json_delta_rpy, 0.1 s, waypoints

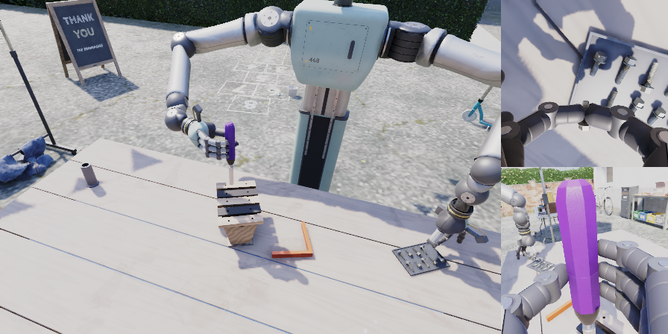R 549 -219 324, 34 94 0, 94 -34 0, 21, tips 0 -21 145, 23 18 146, 0 18 146, -23 18 146. L 441 466 43, -3 2 -100, 71 -71 -4, 0, tips 0 9 130, 23 -78 145, 0 -7 131, -23 -77 145. Base. Camera 1217 64 807, -75 -24 -61, -32 95 3

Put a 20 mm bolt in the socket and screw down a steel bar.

{"right": {"position": {"x": -0.1, "y": 7.5, "z": 1.1}, "rotation": {"roll": 0.1, "pitch": 0.1, "yaw": 0.9}, "grip": 0.06, "thumb": {"thumb_x": 0.0, "thumb_y": 30.3, "thumb_z": -15.2}, "index": {"index_x": 0.0, "index_y": -17.2, "index_z": -6.2}, "middle": {"middle_x": 0.0, "middle_y": -18.6, "middle_z": -7.7}, "ring": {"ring_x": 0.0, "ring_y": -18.1, "ring_z": -6.8}}, "left": {"position": {"x": 1.8, "y": -5.9, "z": 4.2}, "rotation": {"roll": -1.1, "pitch": -1.2, "yaw": 1.5}, "thumb": {"thumb_x": 0.0, "thumb_y": -20.0, "thumb_z": -18.1}, "index": {"index_x": 0.0, "index_y": 0.4, "index_z": 0.2}, "middle": {"middle_x": 0.0, "middle_y": 27.9, "middle_z": -22.2}, "ring": {"ring_x": 0.0, "ring_y": -0.1, "ring_z": -0.1}}, "base": {"forward": 0.0, "left": 0.5, "turn_left": 0.0}}
